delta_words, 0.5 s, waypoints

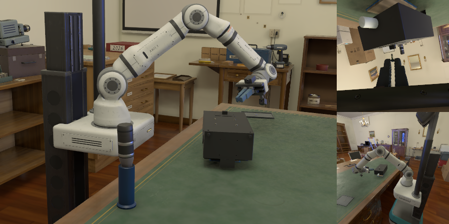R 272 301 1479, -56 31 -77, 77 -14 -62, 6. Base. Camera 461, 1 24 97, 100 -3 0

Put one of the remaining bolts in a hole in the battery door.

R left 27 up 2 near 78 tipnear 1 cw 5 tipleft 11 close 6 B500500500
